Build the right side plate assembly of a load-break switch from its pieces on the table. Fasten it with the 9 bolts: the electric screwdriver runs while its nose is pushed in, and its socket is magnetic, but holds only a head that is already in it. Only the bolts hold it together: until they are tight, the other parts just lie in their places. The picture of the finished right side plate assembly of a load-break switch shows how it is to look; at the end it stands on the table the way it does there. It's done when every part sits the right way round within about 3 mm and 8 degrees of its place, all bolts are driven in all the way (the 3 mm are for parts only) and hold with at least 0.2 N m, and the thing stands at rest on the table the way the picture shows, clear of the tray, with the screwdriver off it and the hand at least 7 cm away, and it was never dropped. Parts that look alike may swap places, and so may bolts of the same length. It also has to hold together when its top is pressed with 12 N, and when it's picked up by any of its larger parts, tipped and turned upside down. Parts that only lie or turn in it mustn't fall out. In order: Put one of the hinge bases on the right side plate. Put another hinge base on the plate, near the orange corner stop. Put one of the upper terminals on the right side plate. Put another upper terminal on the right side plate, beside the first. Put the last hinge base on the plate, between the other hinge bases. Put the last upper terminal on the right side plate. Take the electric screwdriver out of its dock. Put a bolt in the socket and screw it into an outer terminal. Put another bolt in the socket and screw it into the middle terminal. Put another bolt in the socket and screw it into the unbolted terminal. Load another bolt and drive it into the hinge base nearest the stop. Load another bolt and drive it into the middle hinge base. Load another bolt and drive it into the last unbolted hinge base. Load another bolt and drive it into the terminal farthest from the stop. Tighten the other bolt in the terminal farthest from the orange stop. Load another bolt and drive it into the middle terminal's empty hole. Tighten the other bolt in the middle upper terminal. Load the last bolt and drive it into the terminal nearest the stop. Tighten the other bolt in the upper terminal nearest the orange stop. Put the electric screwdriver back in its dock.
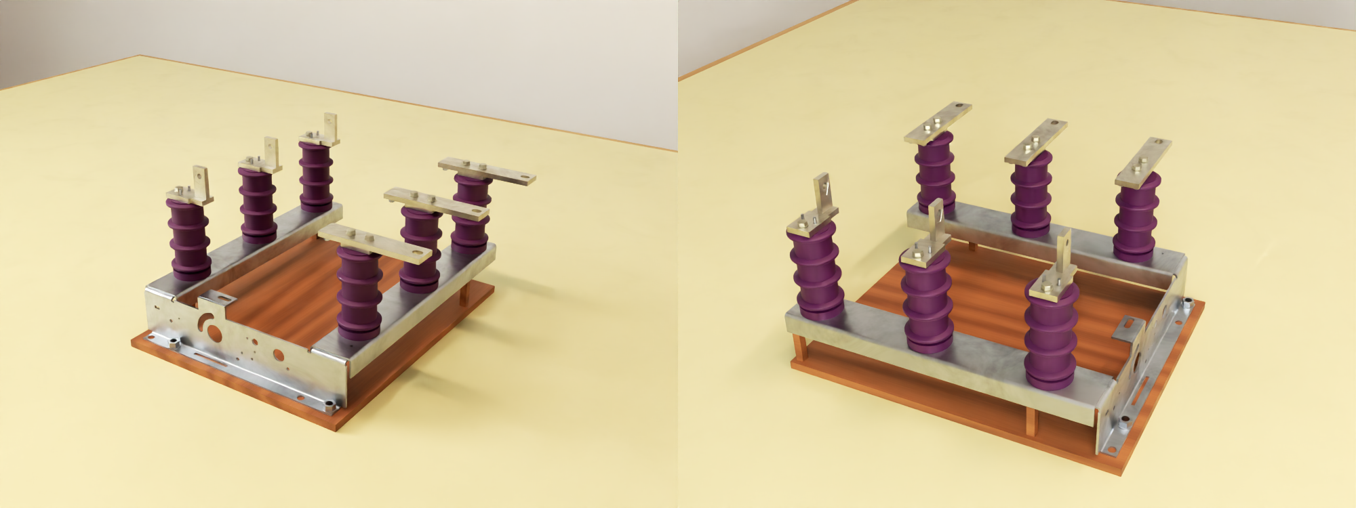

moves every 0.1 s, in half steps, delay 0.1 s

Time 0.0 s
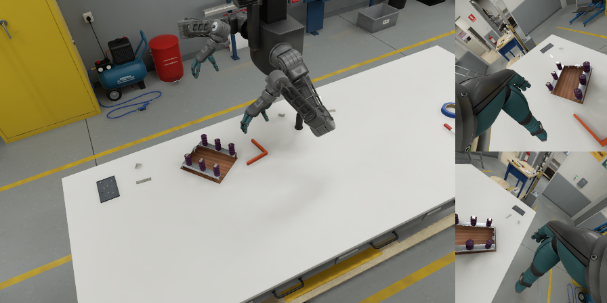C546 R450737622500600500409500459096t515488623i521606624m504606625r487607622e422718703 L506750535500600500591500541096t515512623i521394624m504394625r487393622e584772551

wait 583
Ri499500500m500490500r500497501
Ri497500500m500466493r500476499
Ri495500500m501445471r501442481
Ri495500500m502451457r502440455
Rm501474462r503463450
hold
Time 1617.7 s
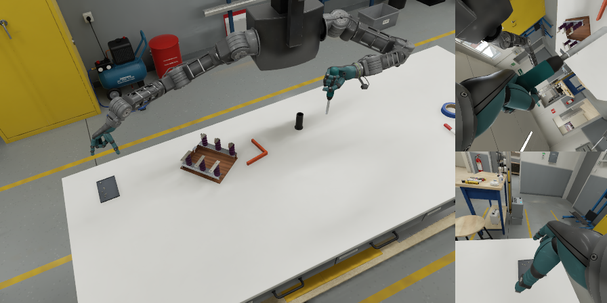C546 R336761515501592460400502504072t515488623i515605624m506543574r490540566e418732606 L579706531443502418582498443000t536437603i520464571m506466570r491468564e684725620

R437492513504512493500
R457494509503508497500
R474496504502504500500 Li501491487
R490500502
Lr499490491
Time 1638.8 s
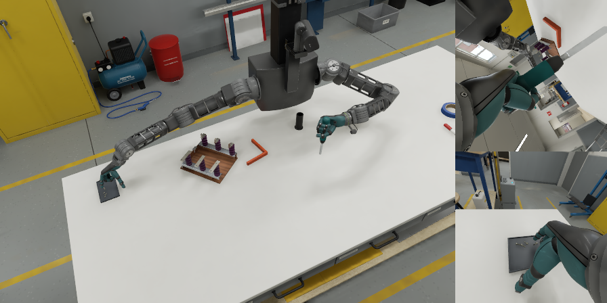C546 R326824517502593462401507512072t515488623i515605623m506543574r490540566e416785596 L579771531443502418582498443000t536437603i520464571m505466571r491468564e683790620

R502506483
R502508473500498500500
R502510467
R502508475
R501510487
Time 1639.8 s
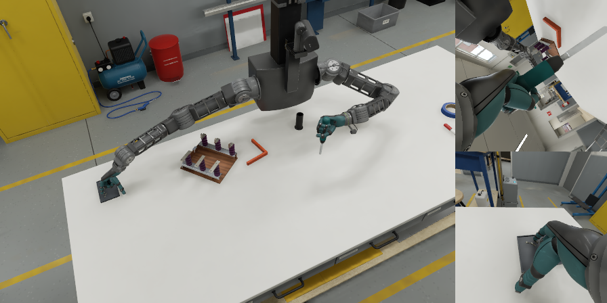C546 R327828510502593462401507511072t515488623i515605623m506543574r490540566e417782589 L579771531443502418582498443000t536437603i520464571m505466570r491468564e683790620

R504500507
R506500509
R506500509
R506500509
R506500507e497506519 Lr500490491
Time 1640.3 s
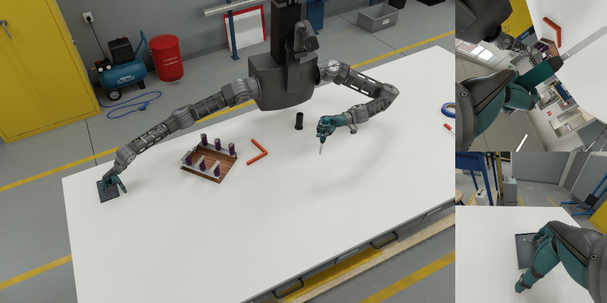C546 R328828512502593462401507511072t515488623i515605623m506543574r490540566e416785593 L579771531443502418582498443000t536437603i520464571m505466570r491468563e683790620

R504500509
R504498509
R506500509
R506500507
R506500507
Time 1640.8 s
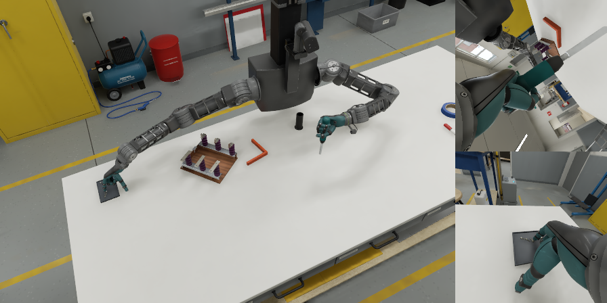C546 R329828515502593462401507511072t515488623i515605623m506543574r490540566e416787597 L579771531443502418582498443000t536437603i520464571m505466570r491468563e683790620

R504500507
R503500505 Li501491486
R503500505
R503500505
R503500503
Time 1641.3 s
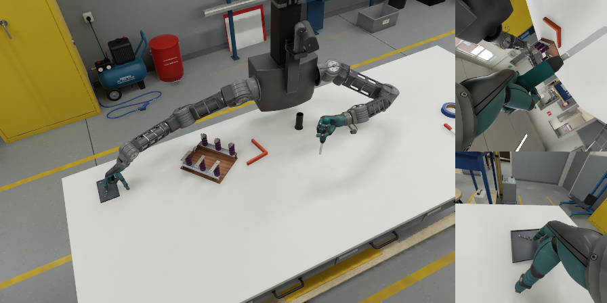C546 R330828517502593462401507511072t515488623i515605623m506543574r490540566e416789600 L579771531443502418582498443000t536437603i519464571m505466570r491468563e683790620

R503500503 Lr499491491
R503500503
R503500503
R503500503
R503500503
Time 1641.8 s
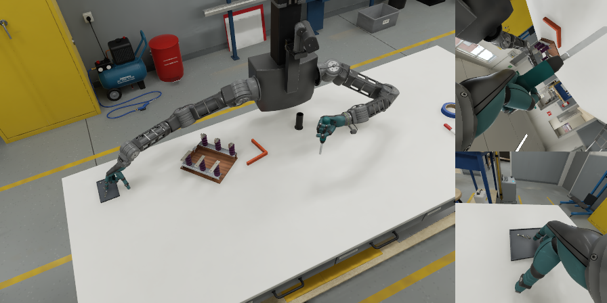C546 R331828518502593462401507511072t515488623i515605623m506543574r490540566e416790601 L579771531443502418582498443000t536437603i519464571m505466570r491468563e683790620

R503500503
R503502503
R503500503 Lm500489487
R503500503
R501500504
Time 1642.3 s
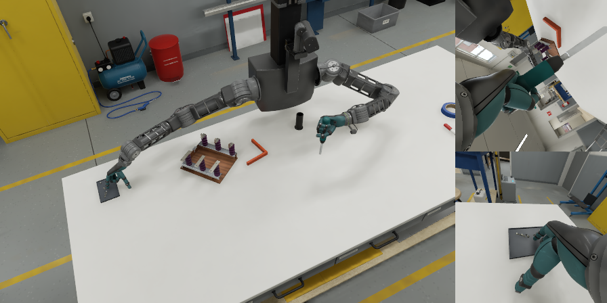C546 R332828519502593462401507511072t515488623i515605623m506543574r490540566e416791602 L579771531443502418582498443000t536437603i519464571m505466570r491468563e683790620

R500496502
R500490500t500506502i500495502
R498482499500500502500t500516501i500482497 Lr499490491
R493474498500502502500t500516499i500483497
R480482493499506506500i500488493
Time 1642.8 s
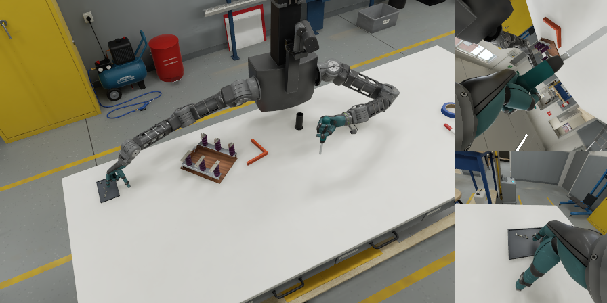C546 R332826519502593462401507511062t515494625i515598625m506543574r490540566e416791603 L579771531443502418582498443000t536437603i519464571m505466570r491468563e683790620

R466494488500510510500t500507493i501488485
R457506486501512512500t500510487i501488487 Li502492486
R455510484499512515500t501510485i502490491
R462510487501510512500t501511489i501491498
R469506493500508510500t501511495i502488500
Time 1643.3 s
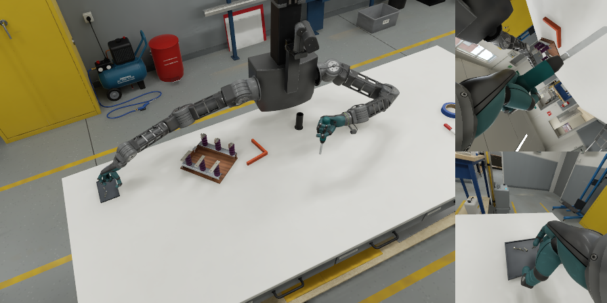C546 R322825516490592463402498520030t516514612i516575608m506543574r490540566e416785595 L579771531443502418582498443000t536437603i520464571m506466570r491468563e683790620

R481500497499506506500t501510498i502488500
Rt501510500i501495500
Ri500496500
Rt501507500
Rt500500499i500497499
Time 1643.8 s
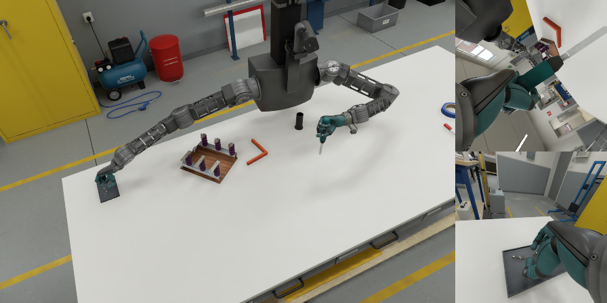C546 R318826515484592464403493524009t517529607i518562608m506543574r490540566e416781591 L579771531443502418582498443000t536437603i520464571m506466570r491468563e683790620

Rt500502497i501492496m500500498r500501498
Rt500508495i502488493m500500497r500500497
Rt501509496i502490495m500500497r500500497
Rt500497502i499506503m500500502r500500502
Rt500497503m500500502
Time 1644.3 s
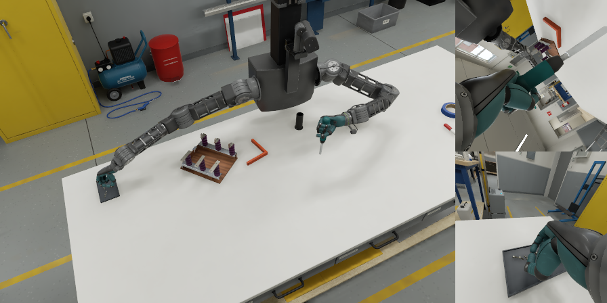C546 R318826515484592464403493524000t518537603i520550602m506543571r490540563e416781591 L579771531443502418582498443000t536437603i520464571m506466570r491468563e683790620

Rt499497503m500500502
Rm500500501
hold
Lr499490492
R500500500
hold
hold
hold
hold
hold
hold
hold
hold
hold
Lr499490491
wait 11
Lr499491491
hold
hold
hold
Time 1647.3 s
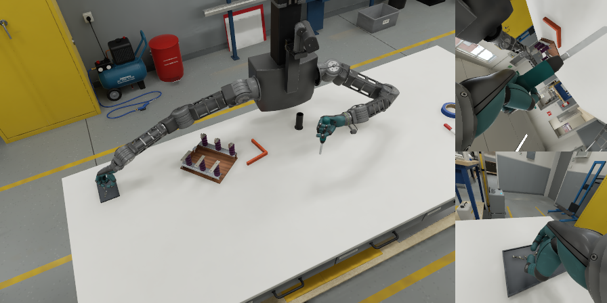C546 R318826515484592464403493524003t517534606i518560607m506543574r490540566e416782591 L579771531443502418582498443000t536437603i520464571m506466570r491468563e683790620

hold
hold
hold
hold
hold
Li501491486
hold
hold
hold
Lr500490491
hold
hold
hold
hold
hold
hold
hold
hold
hold
hold
Lr499490491
hold
Li502492486
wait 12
Lr498490491
hold
hold
hold
hold
Lr499490491
hold
Lr500490491
hold
hold
hold
hold
hold
hold
R502500500t500491500i499509500
R504500501500498498500t499482503i497519503
R509500502499496496500t498482510i497527515e497500513
R516500504501494494500t499477517i498534516
R520496507500492492500t499472513i500525510
R525496508500490490500t502476506
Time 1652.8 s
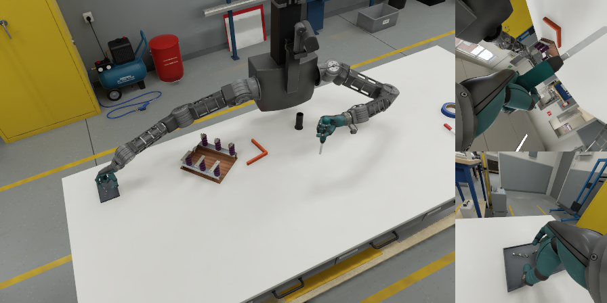C546 R320825516488592463402496521039t516513617i515591623m506543574r490540566e415782593 L579771531443502418582498443000t536437603i520464571m506466570r491468563e683790620

R527496510500490490500t500487500i500505499
R527496508500490490500t499495499
R522496507500492490500t498497500
R516498504501494494500
R509498502499496496500 Lr499490491
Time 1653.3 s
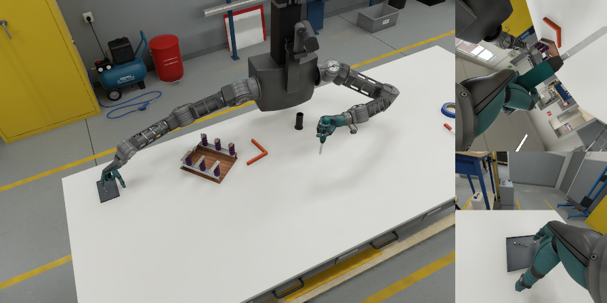C546 R327824518500593462401505513071t515488623i515606623m506543574r490540566e415787599 L579771531443502418582498443000t536437603i520464571m506466570r491468563e683790620

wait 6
Li501491486
hold
hold
Lm499489487
hold
hold
hold
hold
hold
Lm500489487
hold
hold
hold
hold
hold
Li502491486
Lm500489487
hold
hold
hold
hold
hold
Lm501489487
hold
hold
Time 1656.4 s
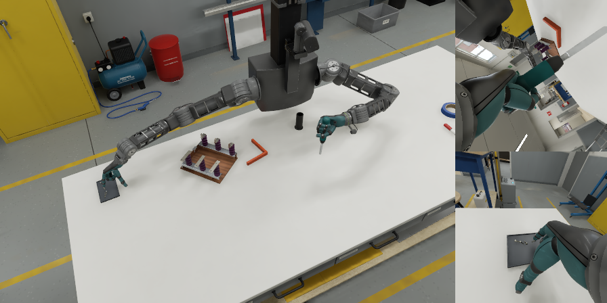C546 R328824519502592462401507511072t515488623i515606623m506543574r490540566e415788600 L579771531443502418582498443000t536437603i520464571m506466570r491468563e683790620

hold
hold
Lm500489487
hold
hold
hold
Lm499489487
hold
hold
hold
hold
hold
hold
hold
hold
hold
hold
hold
Lm500489488
hold
hold
hold
hold
hold
Lm500489487
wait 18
Lm500489486
hold
hold
hold
R502502491
R502504483
R503506472 Lr499490492
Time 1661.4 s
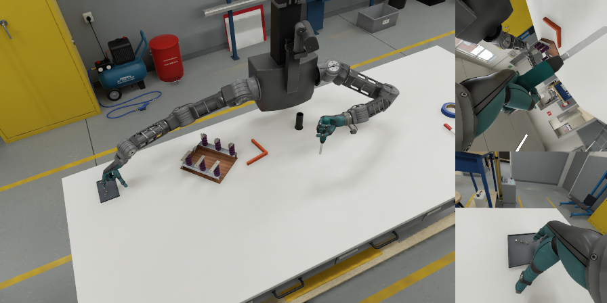C546 R328825517502592462401507511072t515488623i515606623m506543574r490540566e416788600 L579771531443502418582498443000t536437603i520464571m505466570r491468563e683790620

R504508466
R502512473
R501512485
R501512496
R501508498502500500500
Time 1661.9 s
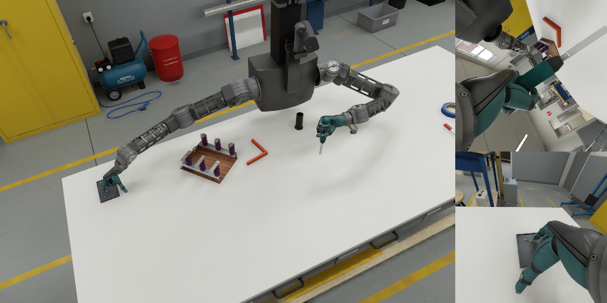C546 R329827511502592462401507511072t515488623i515606623m506543574r490540566e416784594 L579771531443502418582498443000t536437603i520464571m505466570r491468564e683790620

R502506500
R502502501
R503502505
R506500507 Lr499491491
R508502506
